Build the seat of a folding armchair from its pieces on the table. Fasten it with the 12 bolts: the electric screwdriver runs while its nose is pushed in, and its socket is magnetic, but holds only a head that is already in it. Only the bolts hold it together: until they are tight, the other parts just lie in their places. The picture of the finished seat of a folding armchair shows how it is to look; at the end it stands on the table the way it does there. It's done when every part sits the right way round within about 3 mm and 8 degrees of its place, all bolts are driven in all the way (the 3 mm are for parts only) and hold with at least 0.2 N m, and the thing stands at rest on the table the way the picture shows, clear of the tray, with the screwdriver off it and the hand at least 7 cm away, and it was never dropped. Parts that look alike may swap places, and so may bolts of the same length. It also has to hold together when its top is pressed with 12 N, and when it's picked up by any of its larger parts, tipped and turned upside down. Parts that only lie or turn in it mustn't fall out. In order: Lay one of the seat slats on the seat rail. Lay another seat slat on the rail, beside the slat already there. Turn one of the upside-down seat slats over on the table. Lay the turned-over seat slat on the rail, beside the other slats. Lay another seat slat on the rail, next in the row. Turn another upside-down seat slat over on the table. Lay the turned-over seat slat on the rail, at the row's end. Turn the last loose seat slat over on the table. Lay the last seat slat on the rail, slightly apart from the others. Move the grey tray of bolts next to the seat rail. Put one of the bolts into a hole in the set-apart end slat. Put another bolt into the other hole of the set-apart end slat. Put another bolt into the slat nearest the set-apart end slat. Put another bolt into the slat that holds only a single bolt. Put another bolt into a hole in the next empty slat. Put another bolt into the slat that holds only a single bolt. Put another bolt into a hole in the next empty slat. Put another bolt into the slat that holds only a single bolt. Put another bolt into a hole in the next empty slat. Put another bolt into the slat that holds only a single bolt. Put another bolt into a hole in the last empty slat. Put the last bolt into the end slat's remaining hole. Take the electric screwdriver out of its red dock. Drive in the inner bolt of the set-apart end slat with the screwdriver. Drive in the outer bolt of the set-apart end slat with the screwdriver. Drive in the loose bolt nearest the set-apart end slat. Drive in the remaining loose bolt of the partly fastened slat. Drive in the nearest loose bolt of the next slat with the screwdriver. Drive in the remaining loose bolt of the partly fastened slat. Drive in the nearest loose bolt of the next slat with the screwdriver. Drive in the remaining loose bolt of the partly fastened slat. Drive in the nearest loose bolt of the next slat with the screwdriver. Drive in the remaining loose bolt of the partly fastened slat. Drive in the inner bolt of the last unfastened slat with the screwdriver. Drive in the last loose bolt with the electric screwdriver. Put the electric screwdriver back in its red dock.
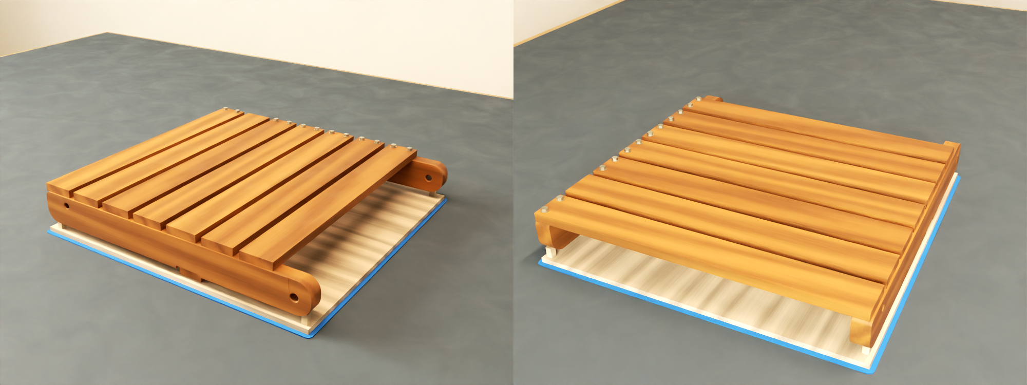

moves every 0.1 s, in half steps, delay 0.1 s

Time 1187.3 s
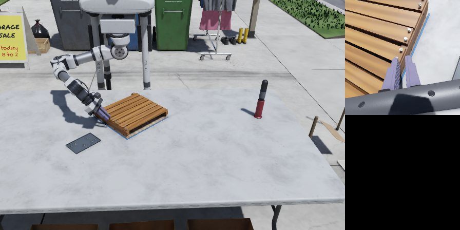C533 R417722585563577498475518405016e335679665

R471498471542566502497
R473500472540566501500
R473502472540566501500
R473502470539568499500
R473502470538570496500
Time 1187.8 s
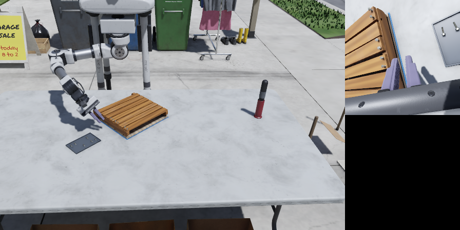C533 R410722578559580491431545444013e335671664

R473502472538570496500
R473504472539568494500
R473504470537568493500
R473504470536570491500
R473504472536570491500
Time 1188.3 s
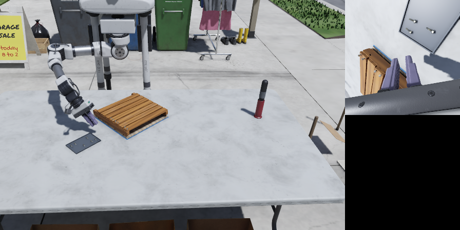C533 R402723569555582482421558521013e335659661

R472504474535570488500
R473504472533570488500
R473506472533570488500
R475504471534570486500
R475504471533570483500
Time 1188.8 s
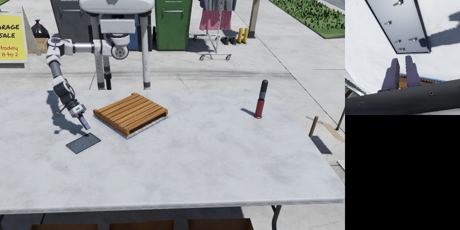C533 R395724561550583474462548579013e337650658

R473506470531570482500
R471510471529570482500
R473510472529570482500e512480486
R472514474528570479500
R472518474527570476500
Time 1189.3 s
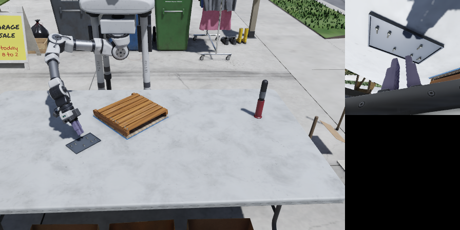C533 R389726554545583467521526594013e340645655

R472522474526564478500
R477524478521554480500
R483522482514540486500
R489518489510526491500
R494510493504512495500
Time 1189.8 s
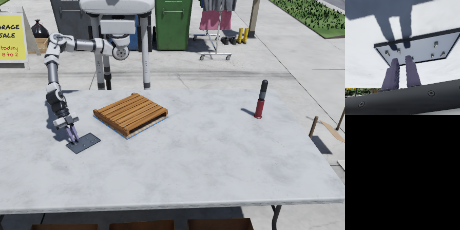C533 R382732548542582461568501573013e343643650

R499506497501504498500
hold
hold
hold
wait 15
R497504501
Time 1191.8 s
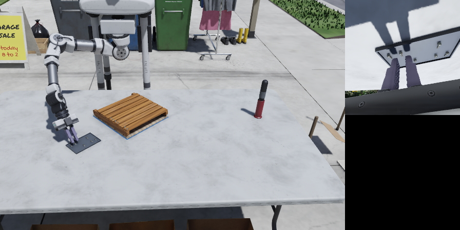C533 R382733548542582460569500572013e343643650

R497508501
R497510501
R500510500
R502508501
R502506501
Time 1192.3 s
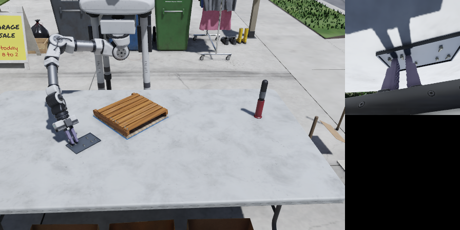C533 R382735548542582460569500572013e343644649

R500506500
R500504500
hold
R500500500500500500487
hold
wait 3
